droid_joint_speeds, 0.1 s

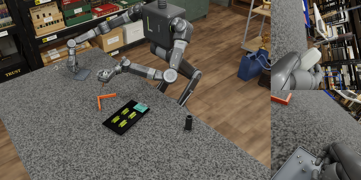R joints 56 43 -50 47 99 -64 -50, 574 -357 36, -13 16 -98, 76 65 0, 1, tips 17 35 106, 18 59 108, 6 43 74, -10 40 66, -22 39 59. L joints 42 20 -56 96 143 58 13, 632 59 255, 81 -52 27, -59 -71 39, 0, tips 34 -65 102, 20 -41 64, 5 -39 65, -10 -35 61, -22 -33 58. Torso joints 294. Base. Camera 1222 1295 1155, -46 -64 -61, -78 62 -5

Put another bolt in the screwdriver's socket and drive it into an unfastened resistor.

[-0.04, 0.01, -0.05, 0.09, -0.08, 0.07, 0.19, 0.98, 0.000, 0.000, 0.000, 0.000, 0.000, 0.000, 0.000, 0.000, 0.000, 0.000, 0.000, 0.000, 0.000, 0.000, 0.000, 0.00, 0.00, 0.00, 0.00, 0.00, 0.00, 0.00, 1.00, 0.000, 0.000, 0.000, 0.000, 0.000, 0.000, 0.000, 0.000, 0.000, 0.000, 0.000, 0.000, 0.000, 0.000, 0.000, 0.000, 0.000, 0.000, 0.00]
